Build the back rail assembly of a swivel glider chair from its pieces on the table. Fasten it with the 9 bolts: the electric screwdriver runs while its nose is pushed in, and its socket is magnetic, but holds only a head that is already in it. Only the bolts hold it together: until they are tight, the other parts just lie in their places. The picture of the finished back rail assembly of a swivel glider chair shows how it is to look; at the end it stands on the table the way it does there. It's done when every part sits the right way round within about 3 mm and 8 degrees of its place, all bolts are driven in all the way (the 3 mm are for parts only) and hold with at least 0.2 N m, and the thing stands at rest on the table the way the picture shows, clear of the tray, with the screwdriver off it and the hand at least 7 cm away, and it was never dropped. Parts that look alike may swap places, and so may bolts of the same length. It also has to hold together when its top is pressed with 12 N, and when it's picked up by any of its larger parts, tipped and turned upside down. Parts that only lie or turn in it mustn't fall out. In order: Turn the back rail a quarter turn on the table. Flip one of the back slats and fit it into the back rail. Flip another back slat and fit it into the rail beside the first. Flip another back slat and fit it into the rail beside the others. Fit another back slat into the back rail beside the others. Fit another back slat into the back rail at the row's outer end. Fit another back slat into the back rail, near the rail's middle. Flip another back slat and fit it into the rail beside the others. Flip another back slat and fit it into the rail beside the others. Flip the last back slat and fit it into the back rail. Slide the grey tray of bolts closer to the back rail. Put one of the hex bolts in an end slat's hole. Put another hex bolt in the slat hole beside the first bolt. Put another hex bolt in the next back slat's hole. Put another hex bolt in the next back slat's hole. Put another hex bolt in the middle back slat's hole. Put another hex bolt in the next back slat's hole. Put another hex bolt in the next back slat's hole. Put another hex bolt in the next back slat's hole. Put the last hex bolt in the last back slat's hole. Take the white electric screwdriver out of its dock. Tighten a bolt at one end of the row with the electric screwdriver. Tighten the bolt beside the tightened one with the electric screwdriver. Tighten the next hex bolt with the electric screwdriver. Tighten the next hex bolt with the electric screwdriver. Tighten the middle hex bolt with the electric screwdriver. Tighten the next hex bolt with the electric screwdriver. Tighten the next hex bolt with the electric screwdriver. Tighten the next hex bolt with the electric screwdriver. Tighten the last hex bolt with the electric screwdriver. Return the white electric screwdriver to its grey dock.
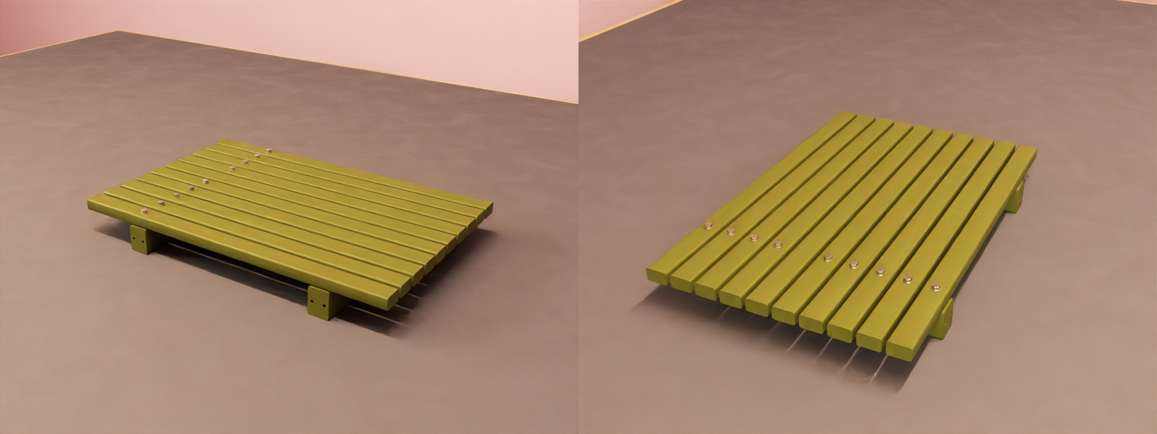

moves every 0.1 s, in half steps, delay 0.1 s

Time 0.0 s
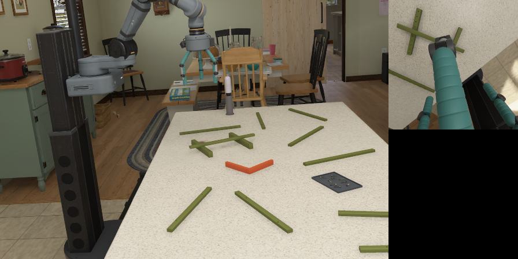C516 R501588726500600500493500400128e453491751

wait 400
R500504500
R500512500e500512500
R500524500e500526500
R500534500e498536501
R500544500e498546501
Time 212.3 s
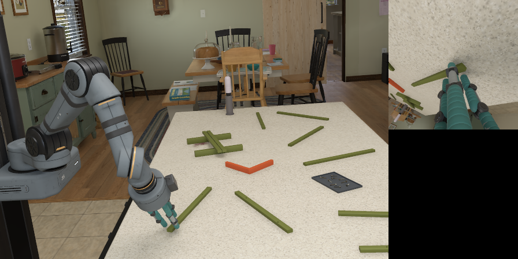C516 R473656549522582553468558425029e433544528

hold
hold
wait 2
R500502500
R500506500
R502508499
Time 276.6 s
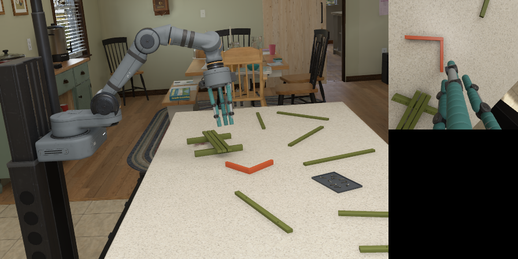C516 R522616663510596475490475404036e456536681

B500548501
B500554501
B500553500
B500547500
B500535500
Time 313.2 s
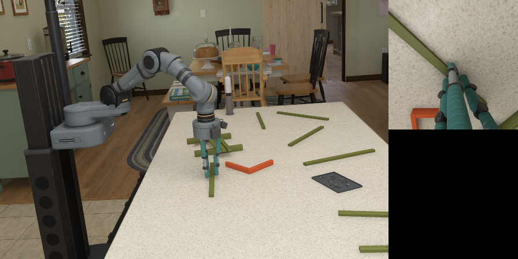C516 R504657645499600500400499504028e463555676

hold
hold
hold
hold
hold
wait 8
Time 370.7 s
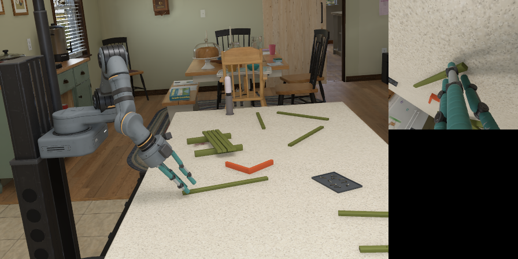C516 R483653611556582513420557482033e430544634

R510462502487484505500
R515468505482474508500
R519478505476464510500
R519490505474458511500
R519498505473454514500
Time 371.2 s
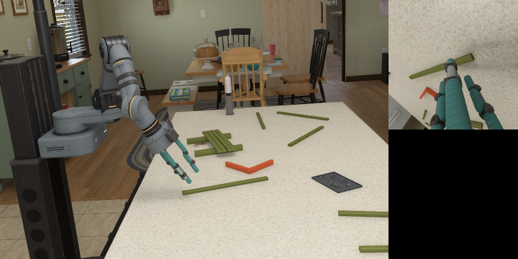C516 R486645612547588511424546454046e434538641

R520500507474454515500
R522500506476452515500
R522500506478452514500
R524500505478452516500
R528500505481450517500
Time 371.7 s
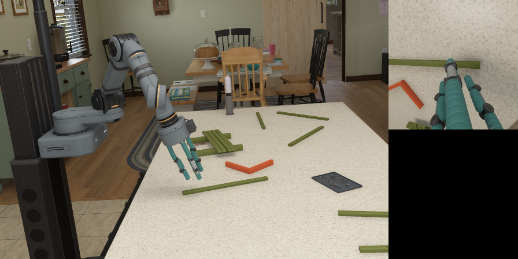C516 R492645613530595507449522417046e442538645

R533500506483450516500
R535500505485450515500
R535498505486450517500
R534500503488450518500
R532500504492452517500
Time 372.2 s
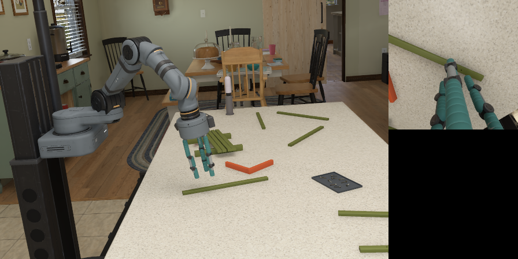C516 R501645615511599503493504400046e454544645

R528500503493458514500
R520500502496468510500
R514500503499478507500
R509500501499488503500
hold
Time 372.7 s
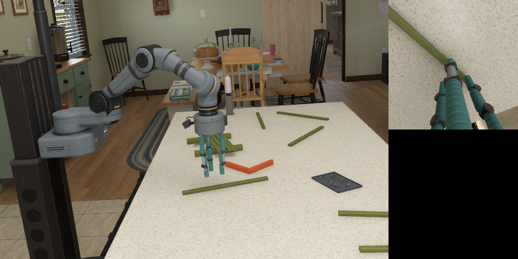C516 R507645615499600500524500403046e461550645

hold
hold
hold
hold
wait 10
R501502502500500500494
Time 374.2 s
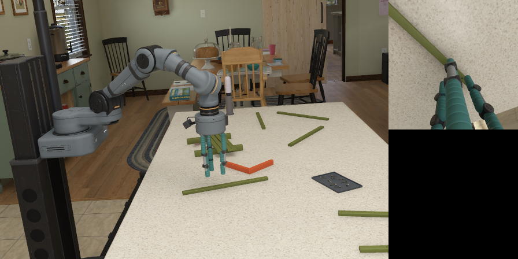C516 R507645615500600500524500403046e460550645

R503508503
R506516504
R510526504
R512534503
R515538505
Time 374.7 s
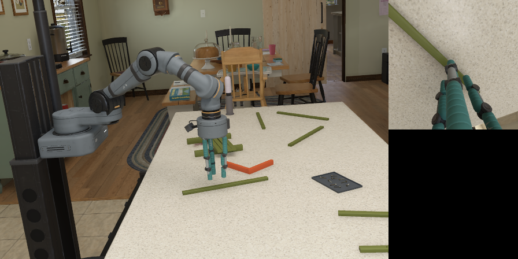C516 R509650616500600500524500403040e463553645

R513536505
R508528503
R503518501
R500512500
R498508501
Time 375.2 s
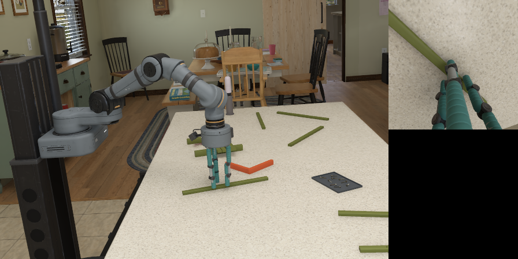C516 R511657617500600500524500403040e465558644

hold
hold
hold
R499500498500500500460
hold
hold
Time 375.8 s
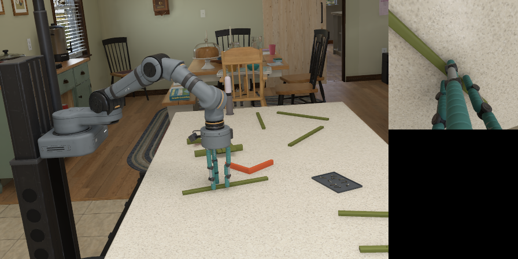C516 R511657617500600500524500403035e465558644

hold
hold
hold
hold
hold
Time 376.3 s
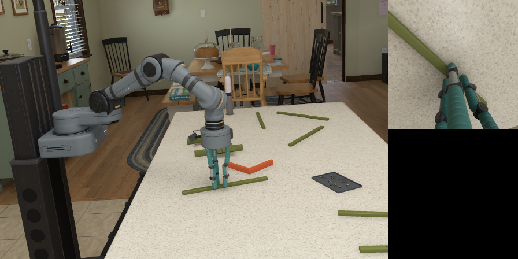C516 R510657617500600500524500403027e465558644

hold
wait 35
R500498500
R501488502
R501472502
R502454506500498500500
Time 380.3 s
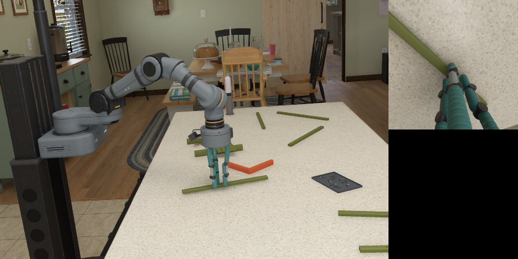C516 R511654617500600500525500403027e465556645

R502444514500494500500
R506446534500488500500
R510456554501480502500
R515472576501472502500
R519488590500466500500
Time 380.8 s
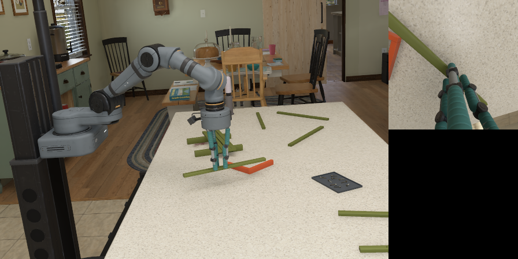C516 R513642628500600500539500408027e463548653

R520498598500462500500
R519500601501462502500
R518500599501462502500
R519498601500462500500
R517496601502462499500
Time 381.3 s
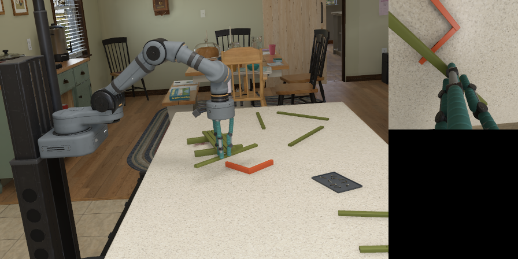C516 R518642656499600499569500428027e466546669

R517498601502462499500
R519498601500462500500
R519498601500462500500
R517498601502462499500
R517498601502462499500
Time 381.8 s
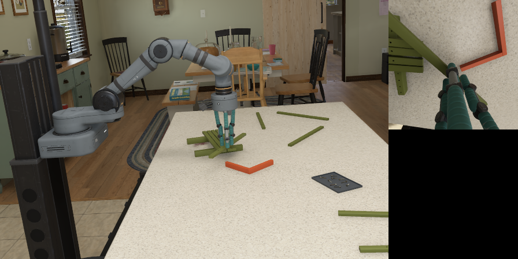C516 R523641683500600499591500457027e468547685

R514496600500462500500
R513494601500462500500
R513496601502462499500
R515498598501462497500
R517502595499462498500
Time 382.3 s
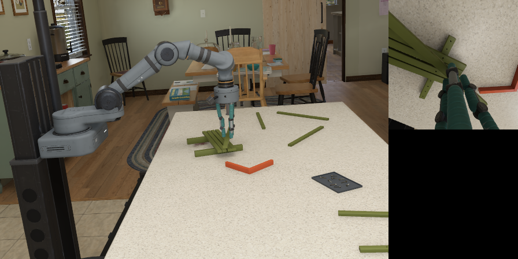C516 R527640711500600499600500493027e471553700

R517504591500464500500
R516508578502470499500
R512512560502478499500
R508512538502486499500
R504512520500492500500
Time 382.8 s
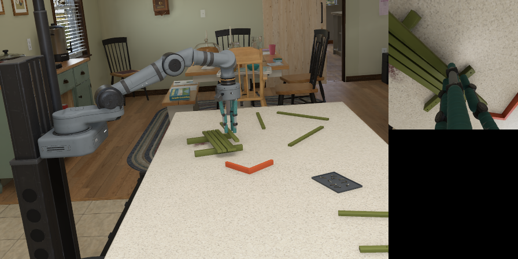C516 R530643730500600499598500518027e474566712

hold
R501502502
hold
hold
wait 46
R500506500
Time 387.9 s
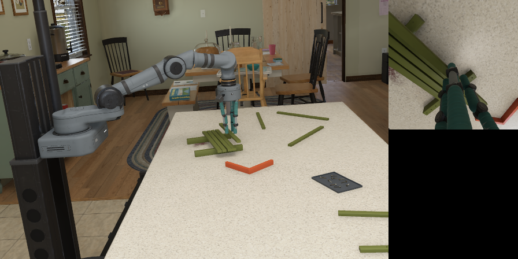C516 R531643731500600499598500519027e475568713

R500512500497500499500
R501520502495498498500
R500524504494498496500
R498520505
R502512504499500498500
